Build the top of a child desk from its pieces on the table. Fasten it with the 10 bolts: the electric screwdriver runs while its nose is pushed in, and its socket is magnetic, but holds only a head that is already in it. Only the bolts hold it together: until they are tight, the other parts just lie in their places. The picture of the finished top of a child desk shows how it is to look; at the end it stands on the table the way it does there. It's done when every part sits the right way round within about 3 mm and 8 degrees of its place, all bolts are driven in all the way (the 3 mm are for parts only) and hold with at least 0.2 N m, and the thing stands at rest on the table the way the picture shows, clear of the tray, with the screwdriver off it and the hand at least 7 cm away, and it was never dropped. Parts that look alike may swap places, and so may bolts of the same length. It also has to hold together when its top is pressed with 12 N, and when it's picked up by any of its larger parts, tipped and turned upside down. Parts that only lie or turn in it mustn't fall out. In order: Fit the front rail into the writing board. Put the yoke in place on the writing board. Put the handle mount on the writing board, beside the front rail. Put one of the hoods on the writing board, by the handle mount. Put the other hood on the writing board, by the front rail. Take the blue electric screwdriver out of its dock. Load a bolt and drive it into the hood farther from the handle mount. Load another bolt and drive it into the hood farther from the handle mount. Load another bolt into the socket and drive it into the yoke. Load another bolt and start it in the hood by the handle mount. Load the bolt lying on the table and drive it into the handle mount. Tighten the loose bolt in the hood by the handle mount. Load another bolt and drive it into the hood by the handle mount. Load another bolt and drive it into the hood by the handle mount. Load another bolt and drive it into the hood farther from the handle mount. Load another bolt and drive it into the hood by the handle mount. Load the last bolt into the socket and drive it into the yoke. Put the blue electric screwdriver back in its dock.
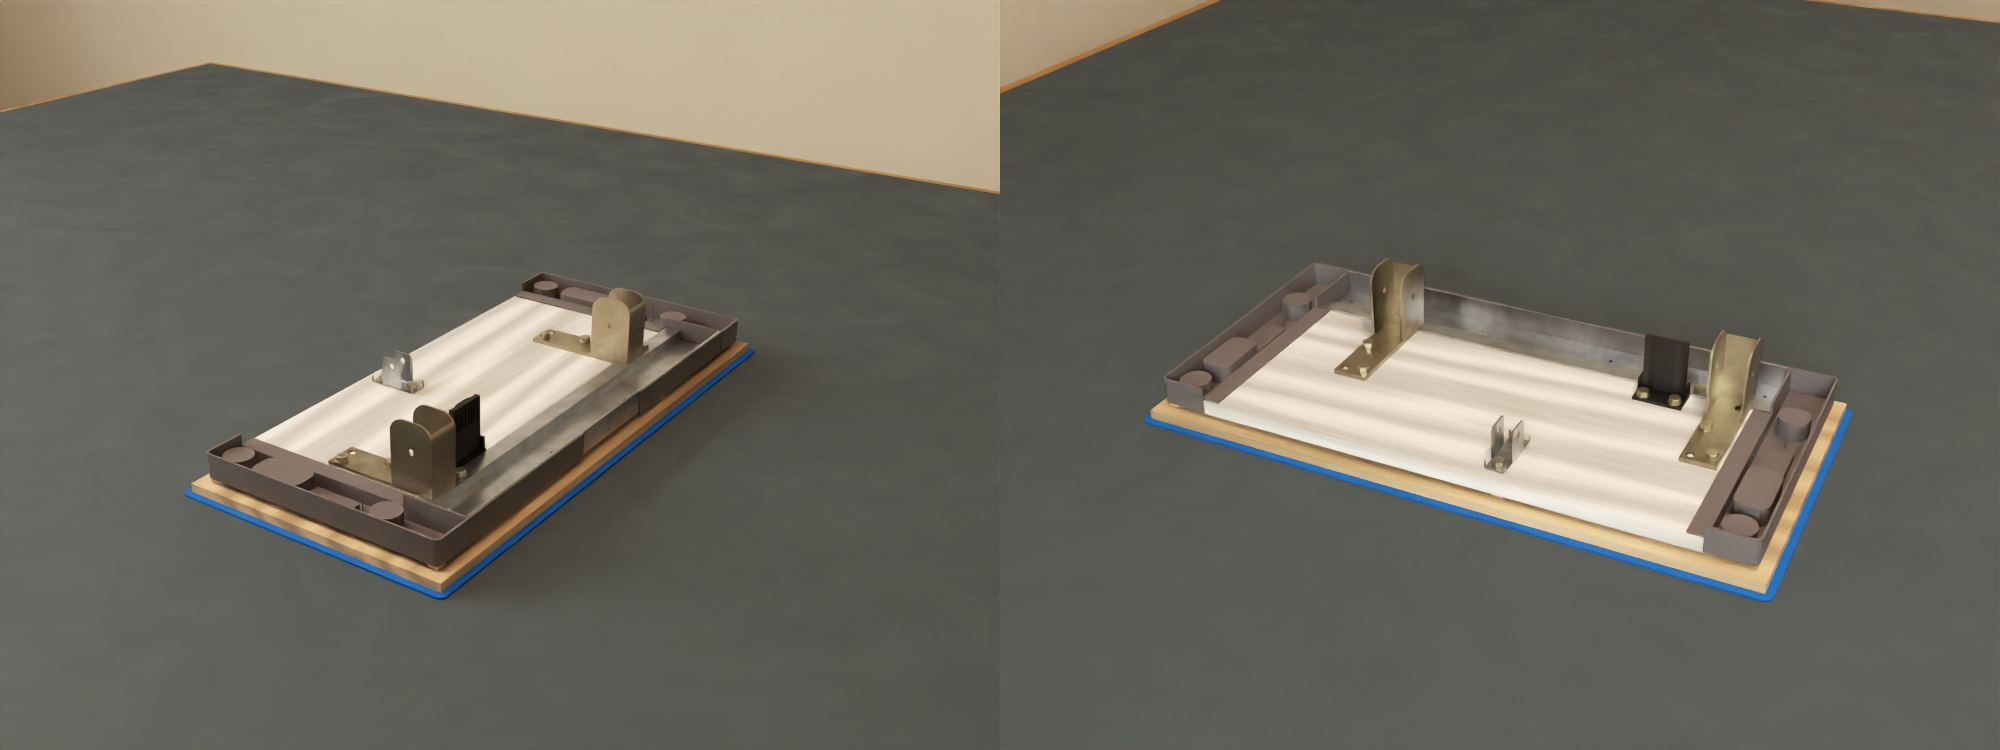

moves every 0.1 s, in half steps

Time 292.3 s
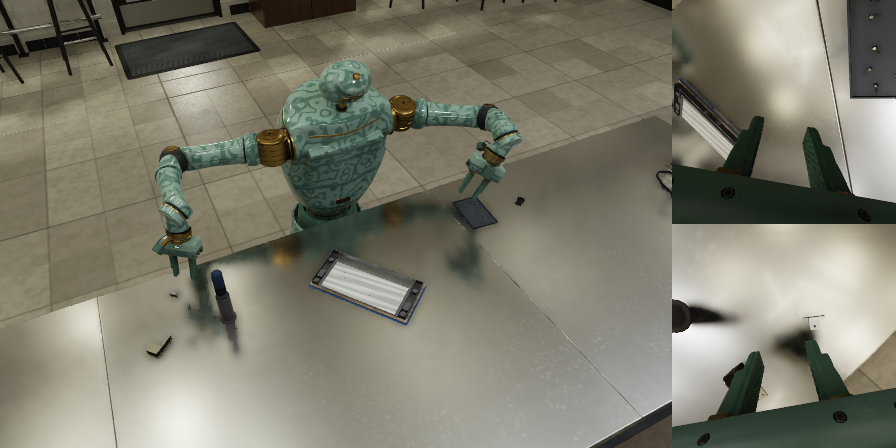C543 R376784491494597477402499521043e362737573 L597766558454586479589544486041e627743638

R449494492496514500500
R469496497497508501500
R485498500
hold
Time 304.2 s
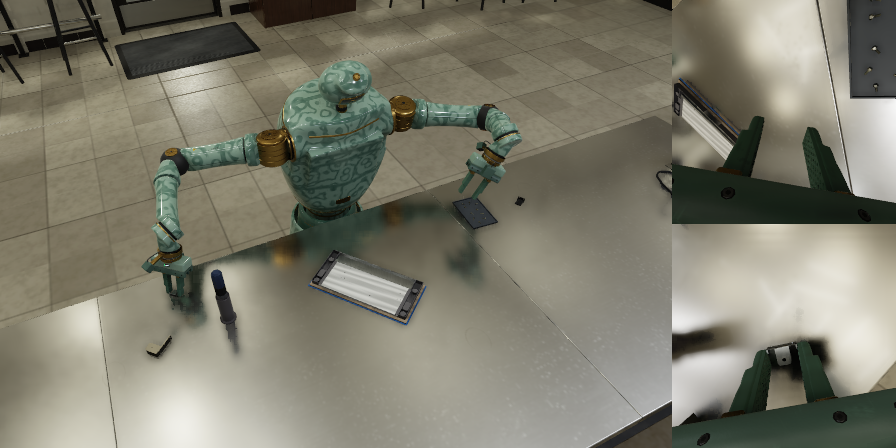C543 R367802489492597476404499529028e362739574 L597766558454586479589544486041e627743638

R500494500
R500488500499502497500
R500480500498506495500
R502478501497512488500
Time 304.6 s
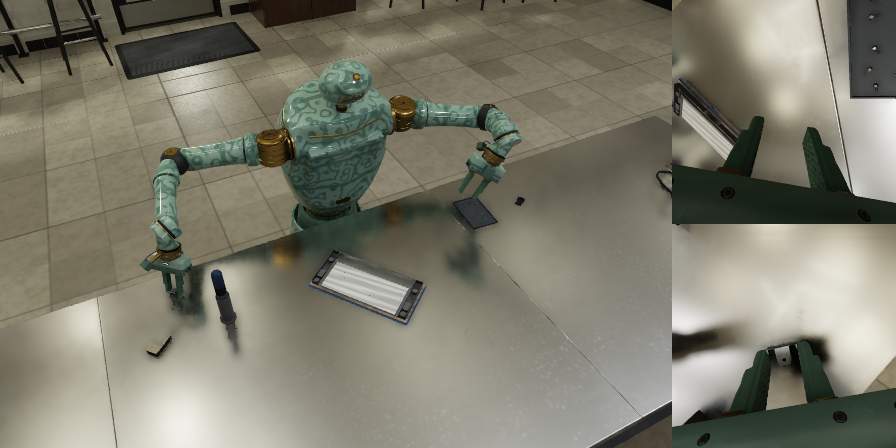C543 R367799489494597476405501531028e362739574 L597766558454586479589544486041e627743638

R504480502493520477500e498510514
R504484500492530465500
R506492501489540456500
R509498500489546451500
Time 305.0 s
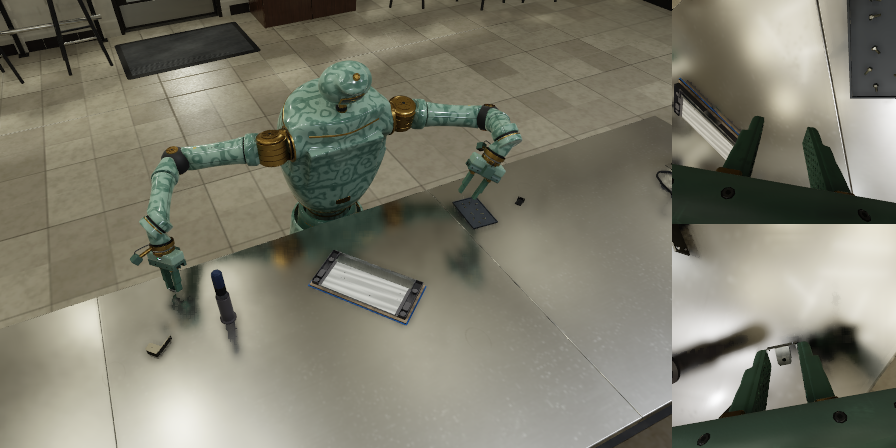C543 R368796489511595469417526550028e361741579 L597766558454586479589544486041e627743638

R508496501490550449500e498518532
R506494501492552450500 Le498494504
R505496498494550451500e499520530
R503496499494550451500
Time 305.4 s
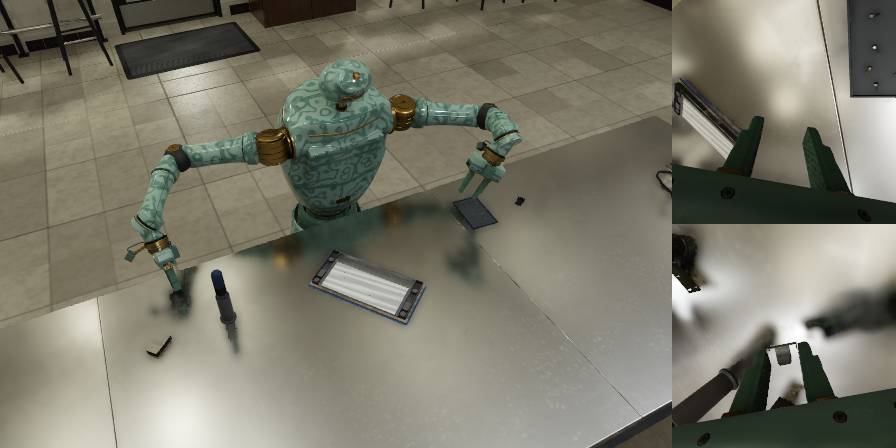C543 R370796489531584455457554572028e361744585 L597766558454586479589544486041e627742638

R503498499497550453500
R503496497497552453500
R500496500497552453500e504518535
R497496501500554452500
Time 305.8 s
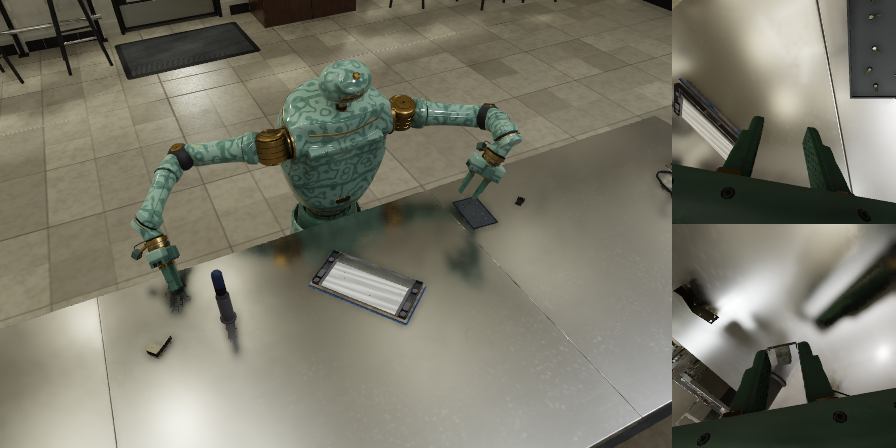C543 R370795489538570440510562578028e362747593 L597766558454586479589544486041e627742638

R498496499499554453500
R498496499499556453500
R497498501498558455500e504496535
R497498501500558456500
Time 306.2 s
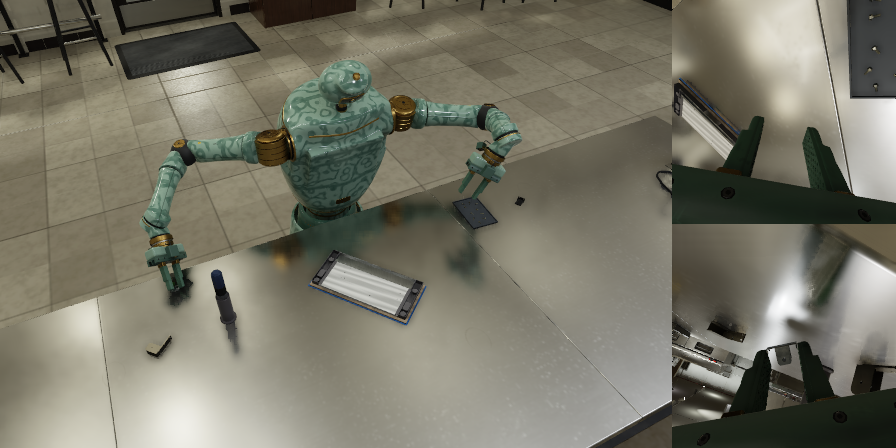C543 R370795488531558424561549562028e362747600 L597766558454586479589544486041e627742638

R496496500498558455500
R493498501498556457500
R493498501498554462500
R494496499496552465500
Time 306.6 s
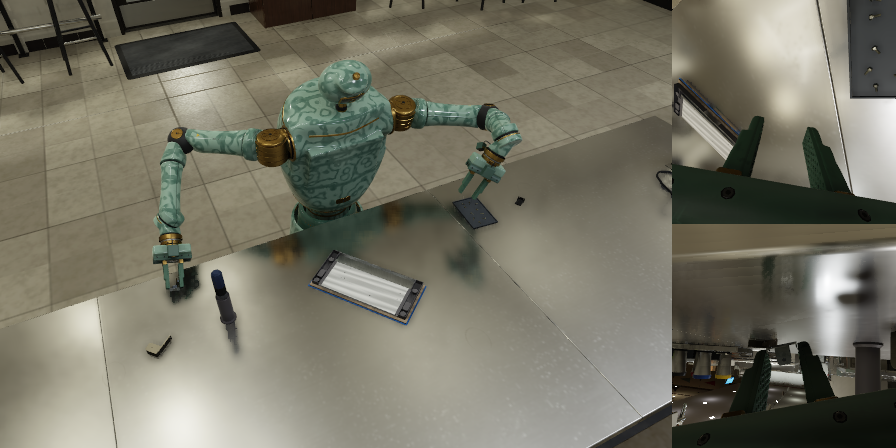C543 R369794488513550414593524528028e362733600 L597766558454586479589544486041e627742638

R494502499497550468500e504412443
R490512502498546471500
R490518502497536479500e503480464
R495520502497522488500
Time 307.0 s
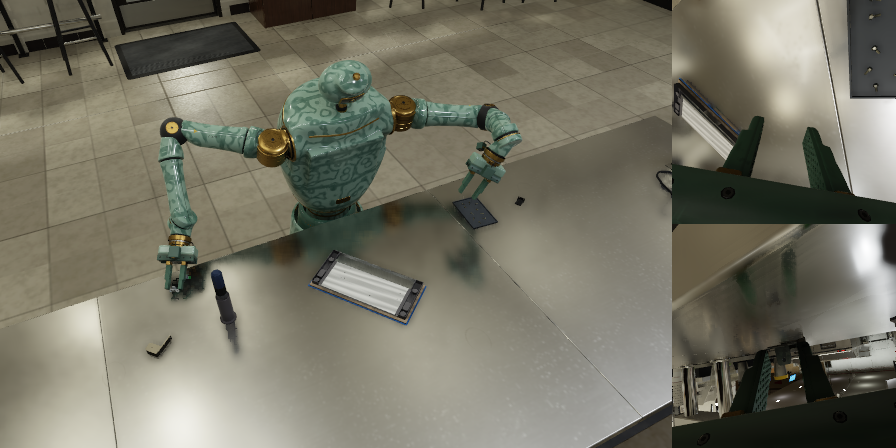C543 R368797488495547412600503496028e362721589 L597766558454586479589544486041e627742638

R497518501500510496500
R497514501
R499510502
R500504500
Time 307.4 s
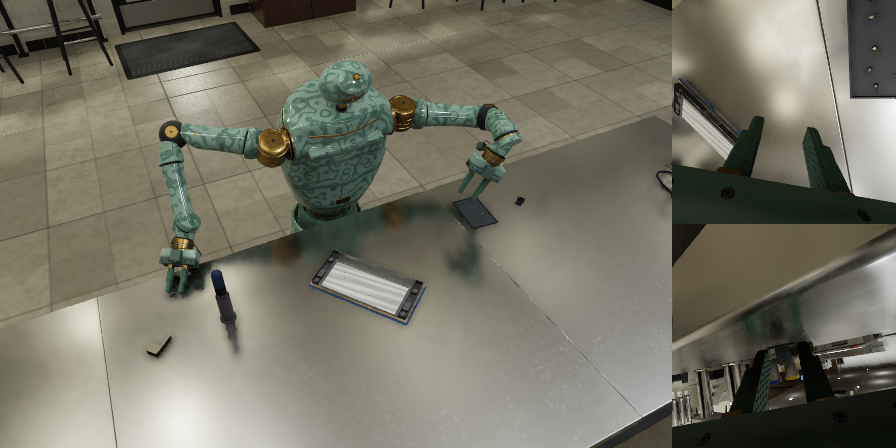C543 R367800488492547412600501491028e362722587 L597766558454586479589544486041e627742638

hold
hold
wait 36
R500500500498500499513
hold
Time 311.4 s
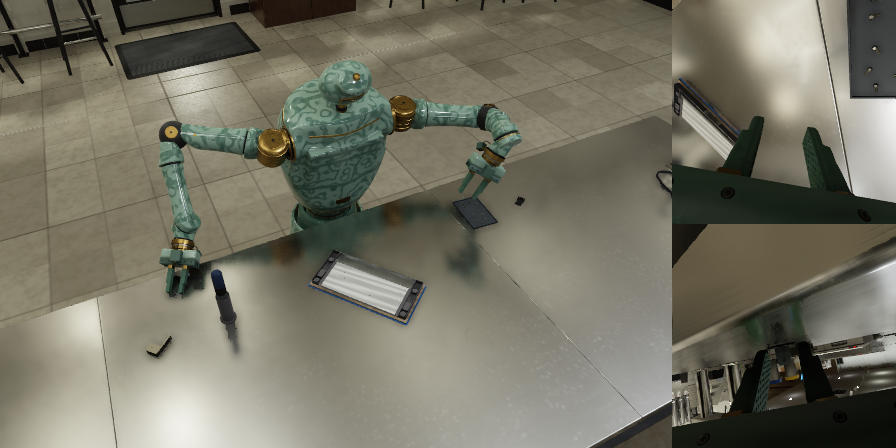C543 R367800488492547412600501491037e362722587 L597766558454586479589544486041e627742638

hold
hold
R500496504
R501494507
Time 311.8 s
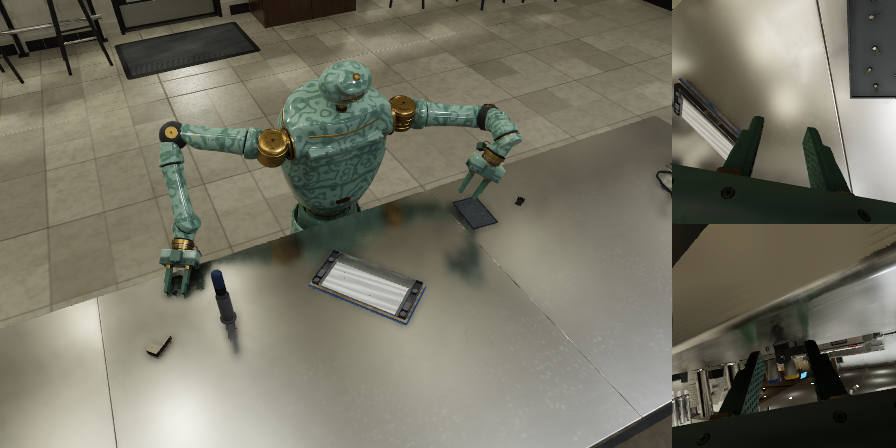C543 R367800488492547412600501491041e362722587 L597766558454586479589544486041e627742638

R501486512
R503476517502498501500
R511468520505488502500
R521466521508476506500
